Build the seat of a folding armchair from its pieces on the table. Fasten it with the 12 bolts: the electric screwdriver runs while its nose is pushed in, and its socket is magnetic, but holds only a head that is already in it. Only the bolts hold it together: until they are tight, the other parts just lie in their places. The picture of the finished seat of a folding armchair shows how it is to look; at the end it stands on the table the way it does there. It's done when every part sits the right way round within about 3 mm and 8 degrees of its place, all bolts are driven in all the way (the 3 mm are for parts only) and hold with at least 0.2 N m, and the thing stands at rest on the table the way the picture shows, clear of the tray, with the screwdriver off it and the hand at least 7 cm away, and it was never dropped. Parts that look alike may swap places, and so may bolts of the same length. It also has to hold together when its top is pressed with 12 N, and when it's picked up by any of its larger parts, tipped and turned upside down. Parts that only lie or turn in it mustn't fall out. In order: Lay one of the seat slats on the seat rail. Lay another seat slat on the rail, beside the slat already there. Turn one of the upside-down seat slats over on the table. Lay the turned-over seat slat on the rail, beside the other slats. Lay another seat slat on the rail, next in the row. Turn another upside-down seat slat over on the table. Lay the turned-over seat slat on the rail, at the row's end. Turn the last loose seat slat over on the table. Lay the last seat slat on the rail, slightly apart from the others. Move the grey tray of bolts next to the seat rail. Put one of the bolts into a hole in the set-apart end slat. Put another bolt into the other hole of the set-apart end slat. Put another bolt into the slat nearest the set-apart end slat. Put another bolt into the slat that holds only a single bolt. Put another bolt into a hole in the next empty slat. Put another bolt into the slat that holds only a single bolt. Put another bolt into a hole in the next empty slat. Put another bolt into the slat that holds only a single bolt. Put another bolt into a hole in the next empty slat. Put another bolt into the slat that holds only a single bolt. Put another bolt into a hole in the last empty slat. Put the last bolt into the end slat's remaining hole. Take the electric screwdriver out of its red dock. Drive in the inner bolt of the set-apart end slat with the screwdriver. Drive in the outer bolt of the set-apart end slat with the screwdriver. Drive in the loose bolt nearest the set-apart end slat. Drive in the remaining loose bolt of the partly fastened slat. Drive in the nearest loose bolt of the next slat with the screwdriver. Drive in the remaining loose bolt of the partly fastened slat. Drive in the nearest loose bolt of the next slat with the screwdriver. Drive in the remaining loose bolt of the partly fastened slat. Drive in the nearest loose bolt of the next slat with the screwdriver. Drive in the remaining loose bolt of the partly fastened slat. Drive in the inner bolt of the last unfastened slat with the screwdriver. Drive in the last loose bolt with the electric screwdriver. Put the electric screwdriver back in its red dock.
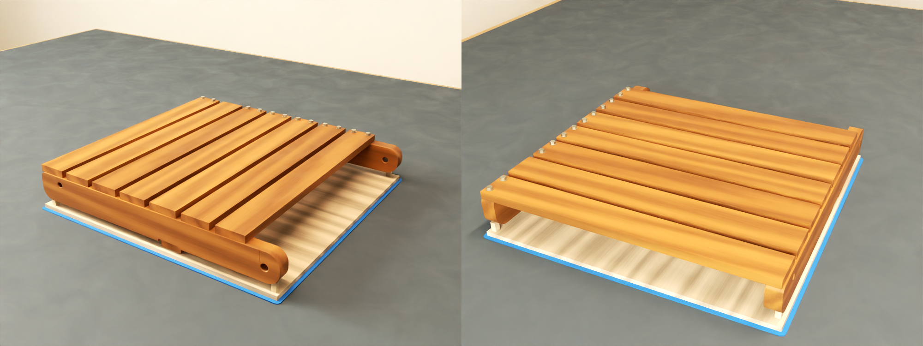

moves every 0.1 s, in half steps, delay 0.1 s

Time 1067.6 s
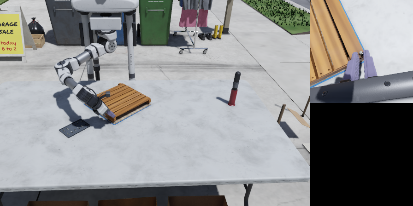C533 R445723564554577534552500415011e365680621

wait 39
R492498499503504508500
R478496495508510518505
R455498493512520535500
R434500493516530550500
R419500491519536560500
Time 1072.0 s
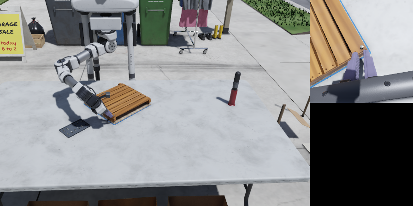C533 R438723563543584534541515410012e365671619

R415502491517540565497
R411506490513542568500
R408506487509544568500
R406508486505544569500
R408510487498544568500
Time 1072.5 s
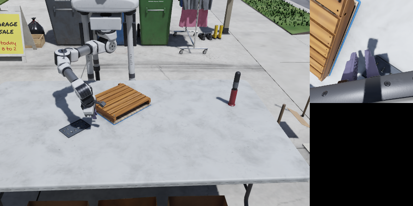C533 R417724561506593536493537407016e368658616

R412516488494542569500
R418522490490540567500
R429528495489534558500
R441530496488526545500
R463526496493516527500
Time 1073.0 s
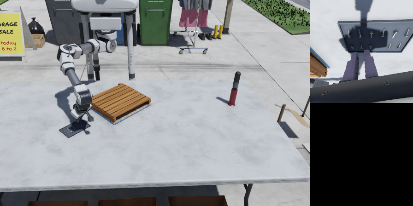C533 R393729558462585537440508420013e376652612

R482520497497506514500
R494512498498502506500
R500504500
hold
hold
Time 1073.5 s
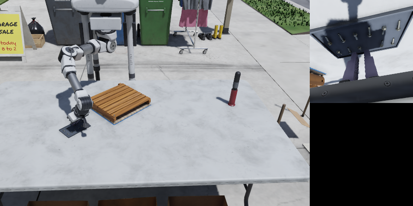C533 R389733557456582537435500424013e377653611

hold
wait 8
R500500500500498500500
R500504500500494500500
R500508500500492500500
R498510499500492500500
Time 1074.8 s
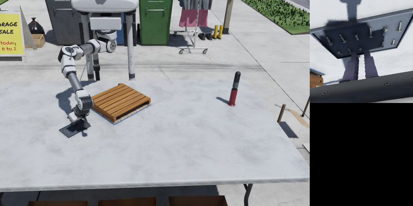C533 R389733557455582536438500422013e377653611

R497510501500494500500
R499508502500496500500
R500508500
R500506500
R500504500
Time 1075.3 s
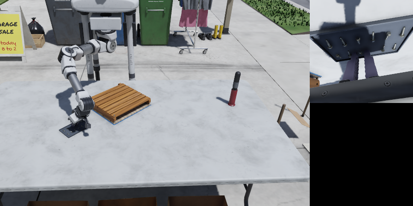C533 R389736557454582534441500419013e377654611

hold
R500502500500500500487
hold
hold
hold
hold
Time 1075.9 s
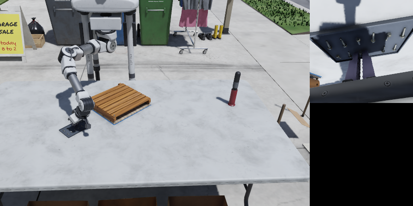C533 R389736557454582534441500419006e377654611

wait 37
R502500501
R504490500501498498500
R511478500500498494500
R524460505501492481500
R541446510503486467500
R562444512504478452500
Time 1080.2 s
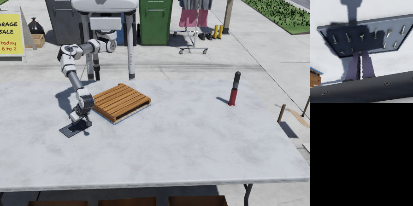C533 R392731558458584533444504417006e375651613

R578452516503472439500
R588462518500468431500
R592472518496466429500
R594482514492464430500
R592490513488464428500
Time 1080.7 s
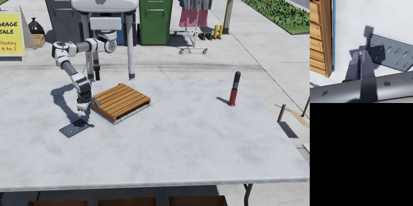C533 R415719562505596527482527406006e361654622

R589498515484466429500
R589504515478468431500
R578508514477472439500
R564512513481478451500
R543514511488486467500
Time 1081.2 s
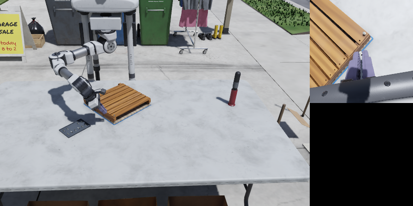C533 R436719566550584520521511403006e355672628

R523514507492492482500
R509508504495498491500
R502504501499500497500
hold
R500500500
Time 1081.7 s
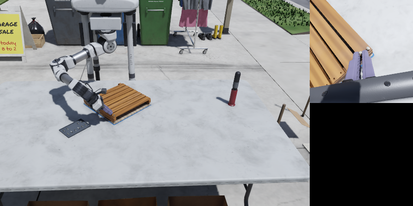C533 R442721567562576518528500404006e354681631

hold
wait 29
R500502500
R499504502
R499504502
R499504502
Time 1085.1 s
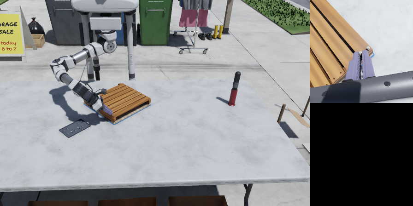C533 R442722568562576519528500404006e354681631

R500504500
R502504501
R502504501
hold
hold
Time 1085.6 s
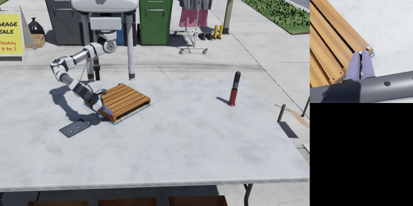C533 R442723568562576518528500404006e354682631

R500500500
hold
hold
hold
R500500500500500500514
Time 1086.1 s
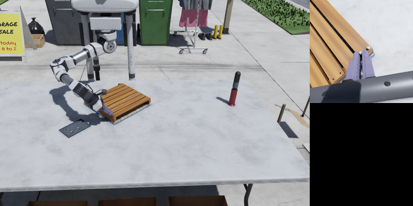C533 R442723568562576518528500404006e354682631

R500500500500500500505
hold
hold
hold
hold
